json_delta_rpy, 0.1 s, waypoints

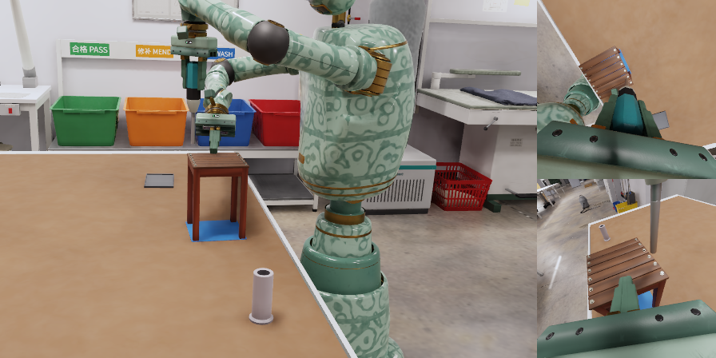R 427 90 214, 15 86 -49, 99 -17 0, 0. L 487 120 389, -1 -1 -100, 80 -60 0, 34. Base. Camera 620 1620 588, -21 -94 -28, -98 21 5

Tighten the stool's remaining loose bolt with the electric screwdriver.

{"right": {"position": {"x": -0.3, "y": -0.5, "z": -2.4}, "rotation": {"roll": -0.1, "pitch": 0.3, "yaw": 0.4}}, "left": {"position": {"x": 3.2, "y": 0.2, "z": 0.8}, "rotation": {"roll": 0.4, "pitch": -0.2, "yaw": 0.0}, "grip": 0.00}, "base": {"forward": 0.0, "left": 0.1, "turn_left": 0.0}}
